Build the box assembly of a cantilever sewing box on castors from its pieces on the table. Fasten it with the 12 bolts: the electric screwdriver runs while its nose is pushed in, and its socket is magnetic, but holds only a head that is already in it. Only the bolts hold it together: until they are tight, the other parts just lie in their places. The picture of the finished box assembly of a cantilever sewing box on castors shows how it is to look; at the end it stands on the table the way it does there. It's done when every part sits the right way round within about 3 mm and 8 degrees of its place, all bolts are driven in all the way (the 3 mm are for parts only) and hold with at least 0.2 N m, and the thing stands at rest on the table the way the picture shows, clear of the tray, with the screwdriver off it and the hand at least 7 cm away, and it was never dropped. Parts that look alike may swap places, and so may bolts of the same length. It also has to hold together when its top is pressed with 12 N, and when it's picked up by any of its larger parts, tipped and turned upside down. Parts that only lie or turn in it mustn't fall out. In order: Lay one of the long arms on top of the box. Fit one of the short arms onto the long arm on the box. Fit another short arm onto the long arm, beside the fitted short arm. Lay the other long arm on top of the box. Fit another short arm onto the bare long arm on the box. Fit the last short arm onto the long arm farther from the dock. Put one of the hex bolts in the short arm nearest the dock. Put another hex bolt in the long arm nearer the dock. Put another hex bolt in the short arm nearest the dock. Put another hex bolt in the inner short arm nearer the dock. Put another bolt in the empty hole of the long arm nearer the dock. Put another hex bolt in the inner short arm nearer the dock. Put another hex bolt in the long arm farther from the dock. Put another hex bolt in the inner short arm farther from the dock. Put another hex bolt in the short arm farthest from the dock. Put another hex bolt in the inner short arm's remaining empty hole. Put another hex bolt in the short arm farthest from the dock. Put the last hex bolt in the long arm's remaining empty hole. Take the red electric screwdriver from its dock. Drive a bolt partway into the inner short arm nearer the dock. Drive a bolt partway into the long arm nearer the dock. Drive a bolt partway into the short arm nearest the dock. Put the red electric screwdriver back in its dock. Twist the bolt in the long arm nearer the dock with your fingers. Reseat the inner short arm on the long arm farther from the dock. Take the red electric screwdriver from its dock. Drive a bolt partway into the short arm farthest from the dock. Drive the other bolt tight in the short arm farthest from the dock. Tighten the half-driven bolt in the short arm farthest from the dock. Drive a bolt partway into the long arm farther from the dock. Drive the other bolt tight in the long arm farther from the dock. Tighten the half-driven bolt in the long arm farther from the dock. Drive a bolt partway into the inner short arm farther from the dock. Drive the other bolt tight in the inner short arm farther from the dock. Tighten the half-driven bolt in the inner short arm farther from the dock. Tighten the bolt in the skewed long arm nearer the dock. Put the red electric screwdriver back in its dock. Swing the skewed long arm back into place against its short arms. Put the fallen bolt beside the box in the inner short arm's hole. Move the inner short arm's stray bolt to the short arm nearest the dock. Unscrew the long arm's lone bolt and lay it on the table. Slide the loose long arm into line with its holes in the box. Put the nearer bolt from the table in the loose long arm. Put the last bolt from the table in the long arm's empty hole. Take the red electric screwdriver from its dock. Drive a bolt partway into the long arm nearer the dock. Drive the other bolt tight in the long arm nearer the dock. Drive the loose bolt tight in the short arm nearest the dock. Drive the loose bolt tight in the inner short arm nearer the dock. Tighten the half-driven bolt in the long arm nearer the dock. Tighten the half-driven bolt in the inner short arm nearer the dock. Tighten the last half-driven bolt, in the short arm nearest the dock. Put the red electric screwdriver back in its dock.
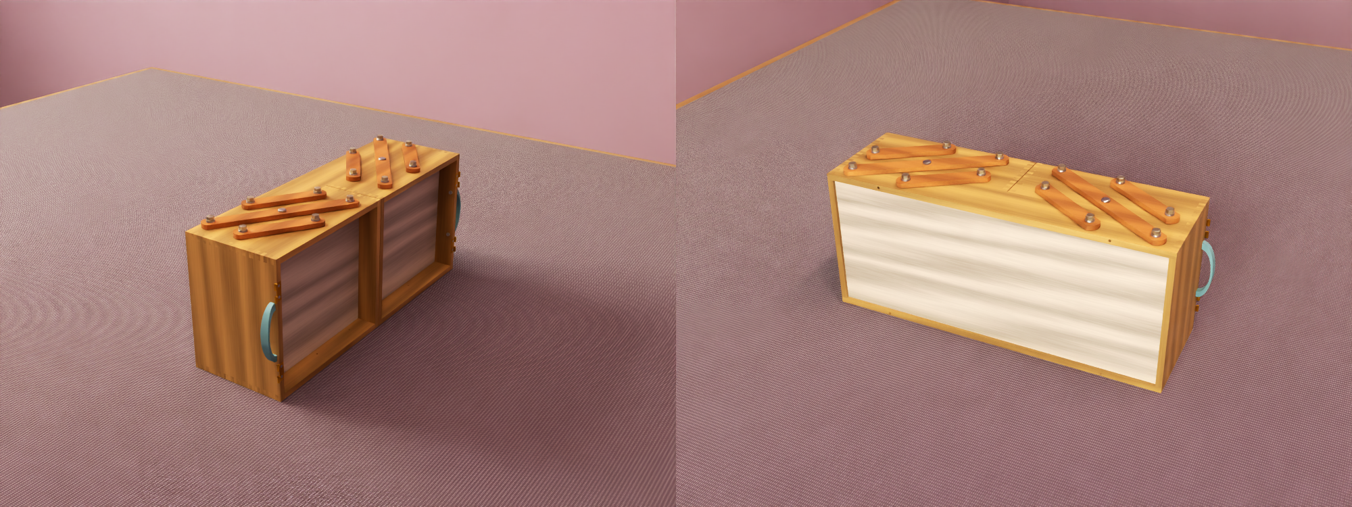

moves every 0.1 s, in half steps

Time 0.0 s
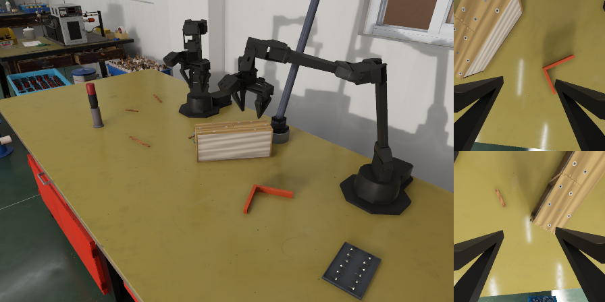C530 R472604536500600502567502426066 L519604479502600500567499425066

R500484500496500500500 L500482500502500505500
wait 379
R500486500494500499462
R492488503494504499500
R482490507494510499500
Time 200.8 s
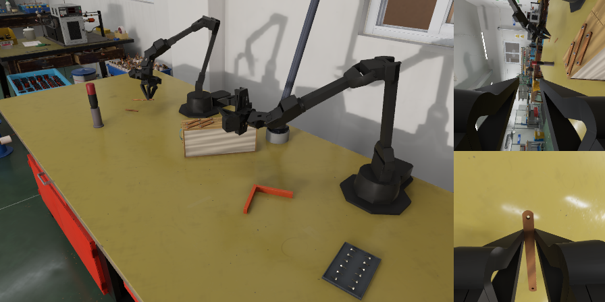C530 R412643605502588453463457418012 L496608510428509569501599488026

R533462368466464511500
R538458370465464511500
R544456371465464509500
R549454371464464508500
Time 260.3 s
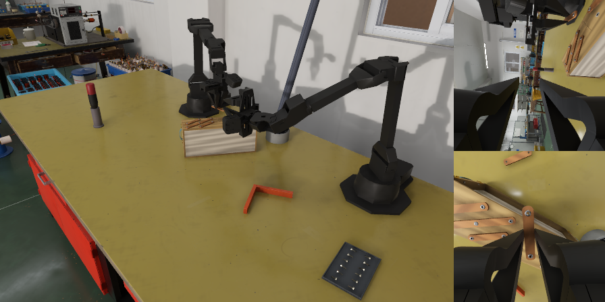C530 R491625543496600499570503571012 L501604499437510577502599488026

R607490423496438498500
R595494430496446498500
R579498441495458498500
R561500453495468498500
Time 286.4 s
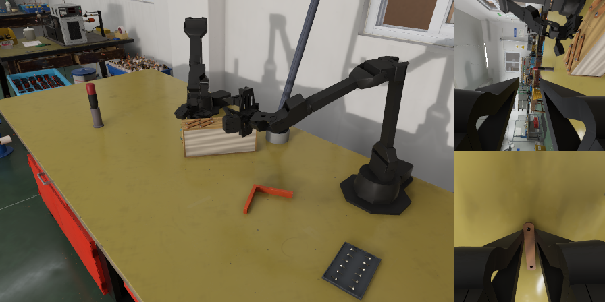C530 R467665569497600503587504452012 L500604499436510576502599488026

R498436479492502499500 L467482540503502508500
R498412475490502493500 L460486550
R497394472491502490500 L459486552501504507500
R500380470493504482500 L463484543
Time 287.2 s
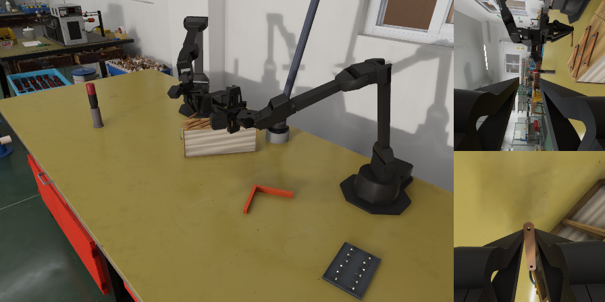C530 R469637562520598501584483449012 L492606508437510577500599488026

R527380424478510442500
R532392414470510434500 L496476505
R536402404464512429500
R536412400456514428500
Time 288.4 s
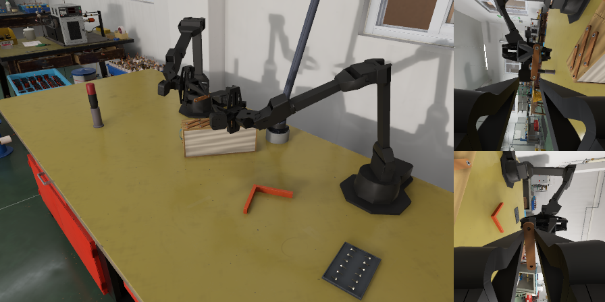C530 R487605519574516434515401492012 L492606508437510577500599488026

R537460437469520477500
R527468453479514484500
R522474466
R514474478
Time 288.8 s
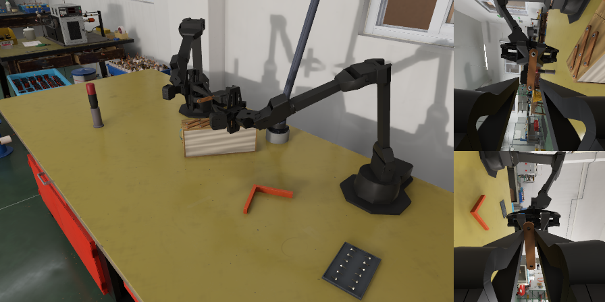C530 R491603513569504428506400500012 L492606508437510577500599488026

R508474486492502499500
hold
hold
hold
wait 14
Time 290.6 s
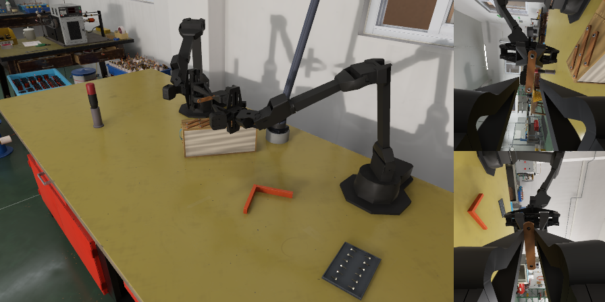C530 R491603512569504427506400501012 L491606508437509577500599488026

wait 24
L498476505
L496476509502502505500
L493478516501504507500
L488478523501506507500
L483478529499508506500
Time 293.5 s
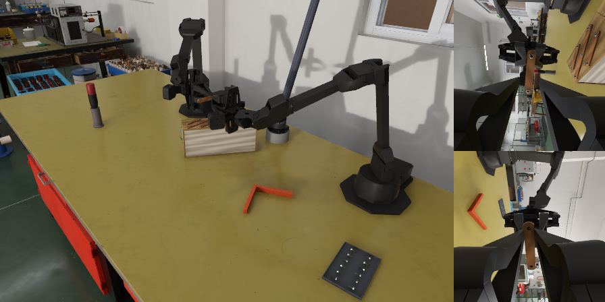C530 R491603512569504427506400501012 L490606510438509578500599488026

L481478533499510508500
L480478530
L481478527
L486476522501504507500
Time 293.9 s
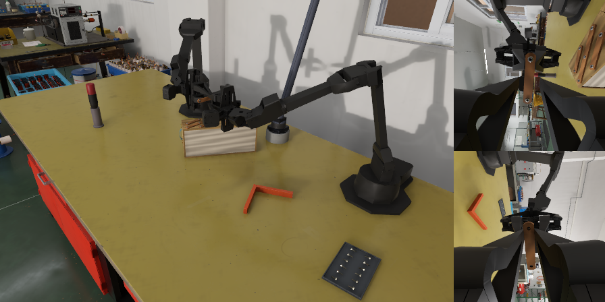C530 R491603512569504427506400501012 L487606513441509580498599487026

L490474517
L493474515
hold
hold
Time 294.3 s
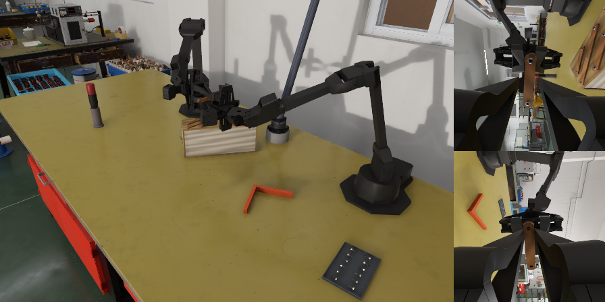C530 R491603512569504427506400501012 L487606514441509580498599487026

hold
L498474505502502505483
hold
hold
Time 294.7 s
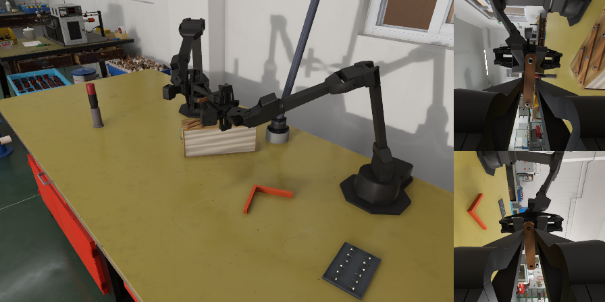C530 R491603512569504427506400501012 L486606515441510580498599487015

hold
hold
hold
L499476506502502505496
hold
hold
hold
hold
hold
hold
hold
hold
hold
hold
hold
hold
hold
hold
hold
hold
hold
hold
L499476506
hold
hold
hold
hold
hold
hold
hold
hold
hold
hold
hold
hold
hold
hold
hold
hold
hold
hold
hold
hold
hold
L499476506
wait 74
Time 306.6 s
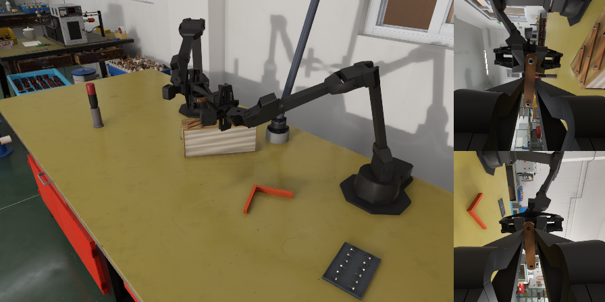C530 R491602511568504427506400501012 L486606514441509580498599487012

R507480499494498499514
L499476506
R503480503
R493476510493500501500
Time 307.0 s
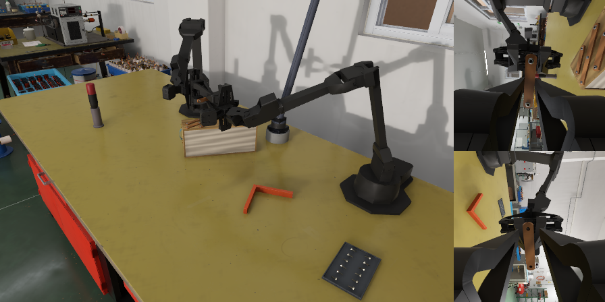C530 R491602511569503427506400501026 L486606514441510580498599487012

R483476523492500503500 L501474503
R473478541490502509500 L505470498
R465480559484504517540 L510470493501506507500
R463484578476504529500 L514476493497514507500
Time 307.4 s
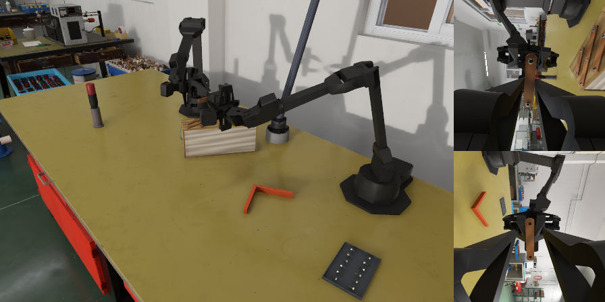C530 R488603517568505427512401504039 L487606515443510582497599486012

R467490593469502541500 L519482497491526509500
R470496601464502552500 L524492506483538510500
R475502605462504562500 L530502522476552509500
R479508607458504569500 L535510535467564510500
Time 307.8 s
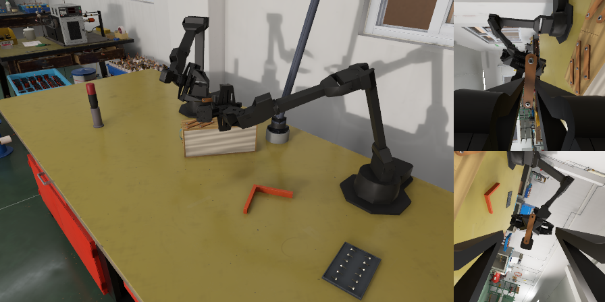C530 R483605533565511425540411521066 L492609517462517591492597478012

R481512607460504574500 L540512544458570510500
R479516607462504575500 L541516545450570508500
R479516607464504576500 L543516552444568508500
R480518605466504577500 L543516556438564507500
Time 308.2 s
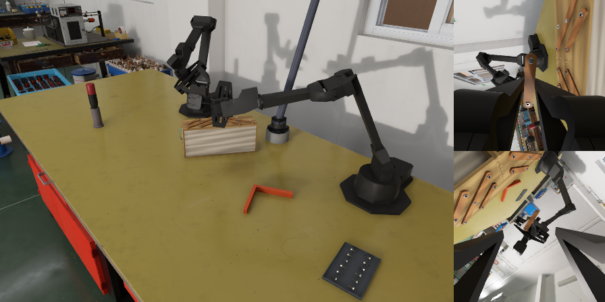C530 R481608550557521421572441536066 L498614523496541591479589459012

R480518605469504578500 L541514555432558509500
R480518603474504578500 L539514555427550511500
R479516596476504574500 L538512552424540514500
R480514583480504565500 L536512551420530517500
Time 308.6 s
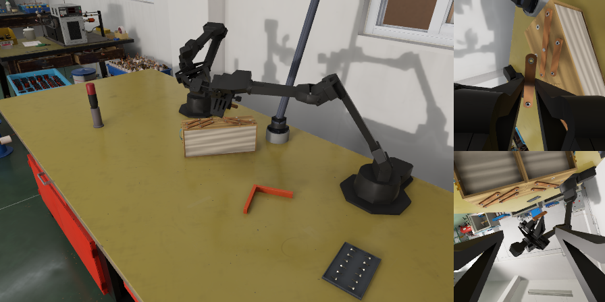C530 R478611566545531416589481541066 L504620531516574565463566435012

R483510567485504554500 L534508550420520523500
R487506549491502540500 L534508552418510527500
R490504533494502528500 L534506552421502530500
L533506550428496534500
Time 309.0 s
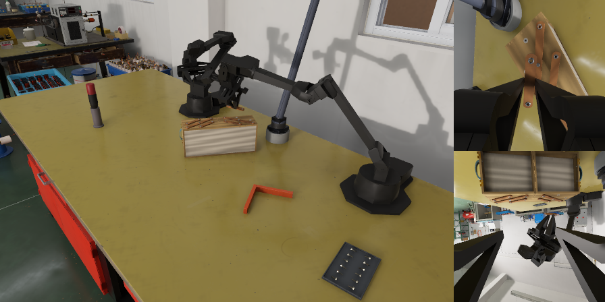C530 R476613573537535414592503540066 L509625538510596525453526416012

L530504542439492534500
L523504532451490531500
R497496501 L515504520463490523500
L509510510476492515500
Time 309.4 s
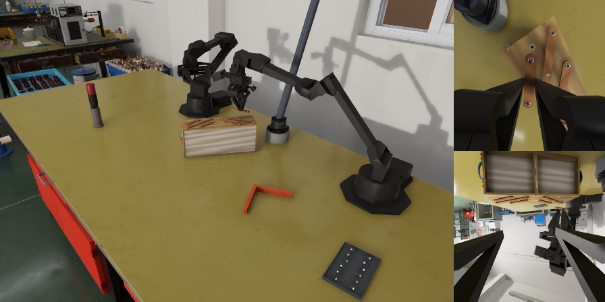C530 R476613574536536414591505540066 L514628544496600497455496411012

L503510503
hold
hold
L499488502500500504500
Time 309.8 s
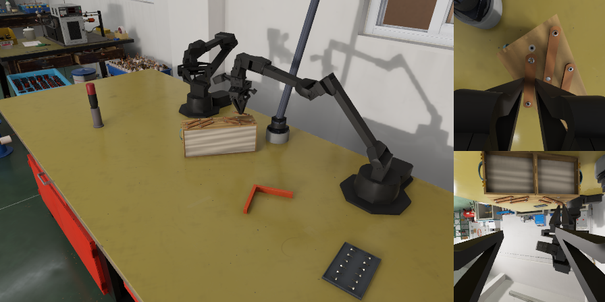C530 R476613574536536414591505540066 L514631544494600493457491410012

hold
hold
hold
hold
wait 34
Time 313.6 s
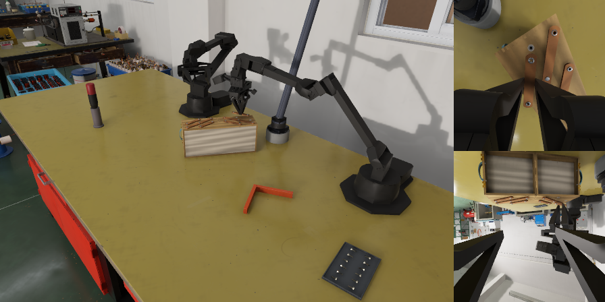C530 R476613574536536414591505540066 L514631544494600492457490410012

L505476504505500504500
L509468504506500505500
L513466501506502505500
L515458500508502508500
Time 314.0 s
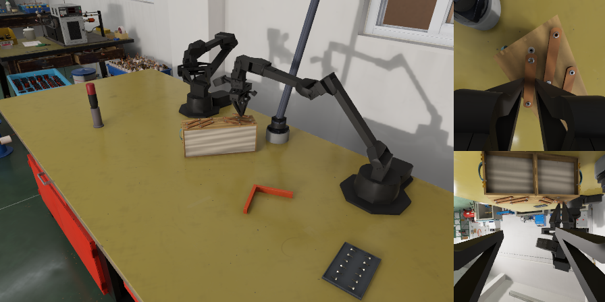C530 R476613574536536414591505540066 L514633543495600492457491410012

L517460501
L517468501509502509500
L515472505508502508500
L511472505
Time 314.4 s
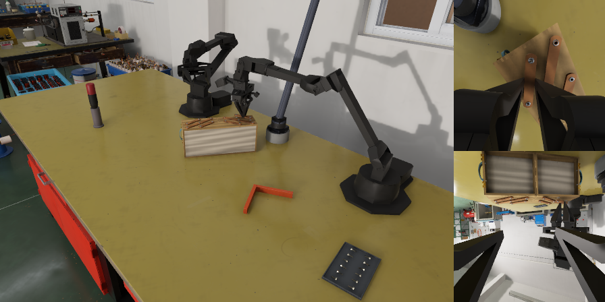C530 R476613574536536414591505540066 L516634542494600493456491411012

L508470508
hold
L503464508
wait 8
L501458503
L499458502506502507500
hold
L498460499
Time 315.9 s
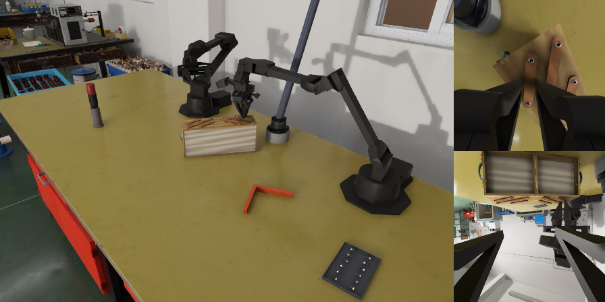C530 R476613574536536414591505540066 L517634543494600493456491411012

L498462499
hold
hold
hold
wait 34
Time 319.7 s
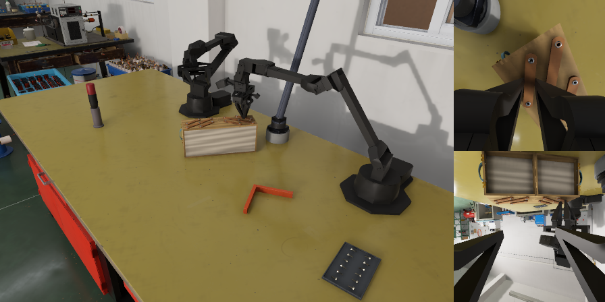C530 R476613574536536414591505540066 L517635543494600493455491411012

L497460501505500509515
L497460501505500509506
hold
hold
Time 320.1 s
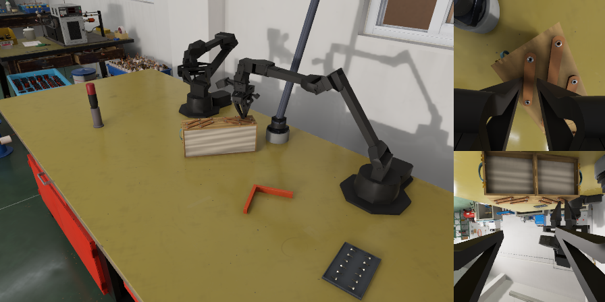C530 R476613574536536414591504540066 L516635542493600493456491411018

L499460502
L498458504506500505500
L498452504
L497442501
L497436492508500508500
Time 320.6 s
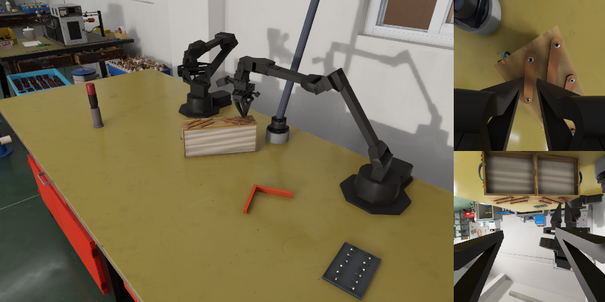C530 R476613574536536414591504540066 L517633542494600493456491411018

L502436475
L508434453505502509493
L515436428503502508500
L522446407499502506500
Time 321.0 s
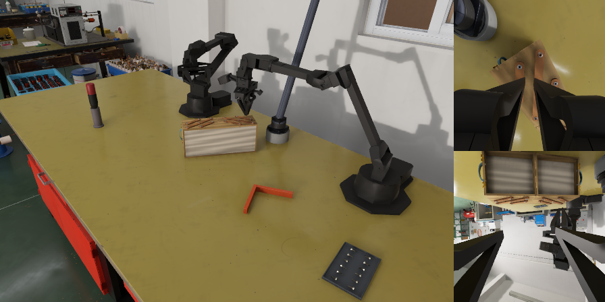C530 R476613574536536414591504540066 L519629536494600493454491412011

L529458386499502508500
L533466372497504507500
L539476364497504507500
L540482362496504505500
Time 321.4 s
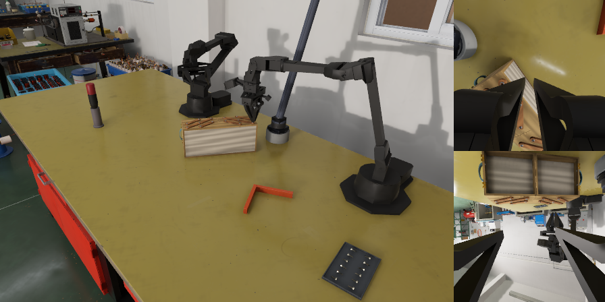C530 R476613574536536414591504540066 L524628519493599490452488413011

L541488363496504505500
L541492363496504505500
L541496365496504505500
L542500367495506502500
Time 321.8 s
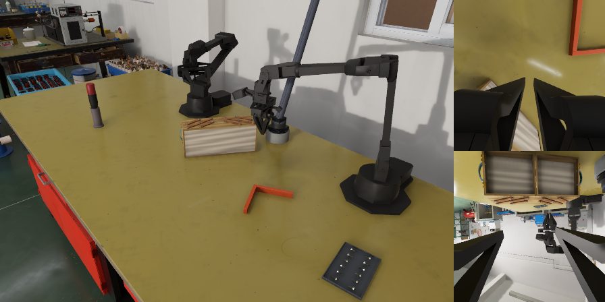C530 R476614574536536414592504540066 L532630495494599486449485415011

L543504368495506502500
L543506368493504501500
L544508366494504499500
L544510366494504499500
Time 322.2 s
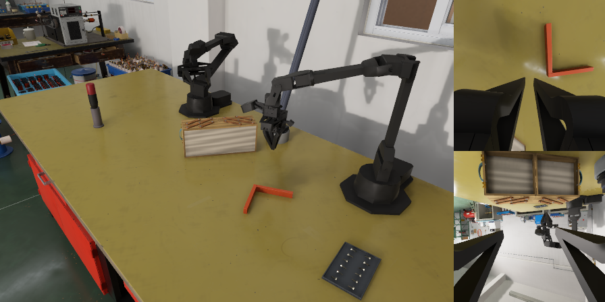C530 R476614574536536414592504540066 L539633475496598482445483418011

L545510369495504498500
L544510371495504498500
L544510371495504498500
L543512370493504497500
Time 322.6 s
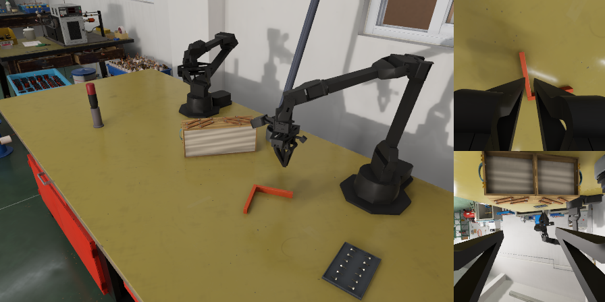C530 R476614574536536414592504540066 L545636457499598479442483420011

L542514367494504495500
L541516369494506493500
L541518369497506492500
L542516372497504492500
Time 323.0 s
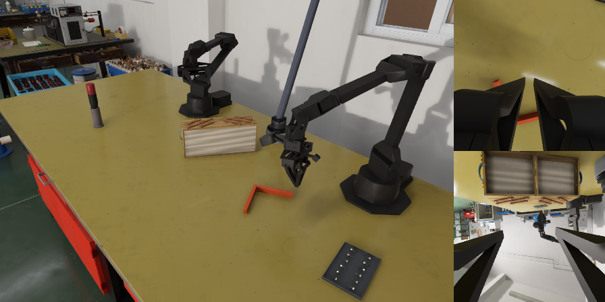C530 R476614574536536414592504540066 L553641434504597477438484423011

L540518371497504492500
L539518368498504490500
L538518366498506490500
L537514363497506492500
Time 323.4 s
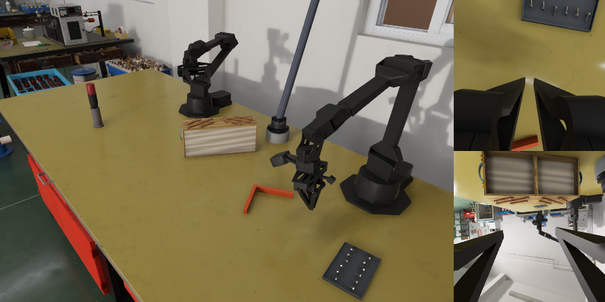C530 R476614574536536414592504540066 L559644417509597476434488425011

L532510363497506492500
L531512367499506493500
L533512372499506493500
L532514383499504493500
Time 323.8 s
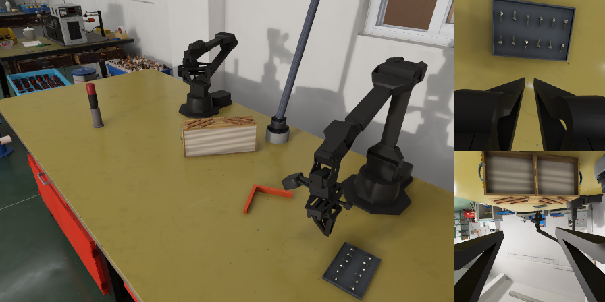C530 R476614574536536414592504540066 L566649395515596477430494429011

L528520394498504495500
L522526411500504496500
L515528432
L509526451498502499500
